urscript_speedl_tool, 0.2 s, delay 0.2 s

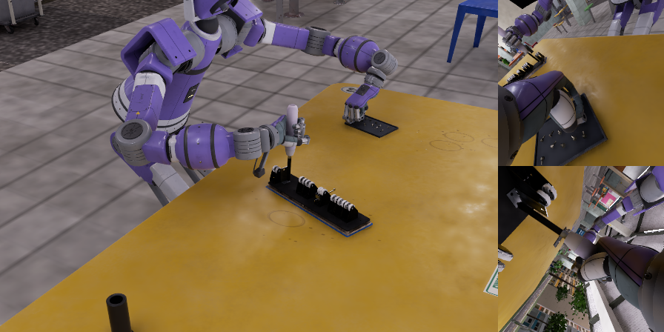R 151 747 1545, 99 10 12, -13 4 99, 0, tips 35 64 102, 20 38 67, 5 37 67, -9 35 60. L 322 906 1937, -2 100 -2, 79 3 61, 0, tips 18 -41 106, 19 -54 107, 7 -45 63, -10 -43 56. Base. Camera 905, -2 48 88, 100 3 0

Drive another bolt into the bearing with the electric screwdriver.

speedl(in_tool([0.001, -0.010, -0.013, 0.00, 0.00, 0.00]), a=5) # right
rq_move(255) # right
set_thumb([0.000, 0.000, 0.000]) # right
set_index([0.000, 0.000, 0.000]) # right
set_middle([0.000, 0.000, 0.000]) # right
set_ring([0.000, 0.000, 0.000]) # right
speedl(in_tool([0.000, 0.000, 0.000, 0.00, 0.00, 0.00]), a=5) # left
rq_move(255) # left
set_thumb([0.000, 0.000, 0.000]) # left
set_index([0.000, 0.000, 0.000]) # left
set_middle([0.000, 0.000, 0.000]) # left
set_ring([0.000, 0.000, 0.000]) # left
set_base([0.000, 0.000, 0.00])
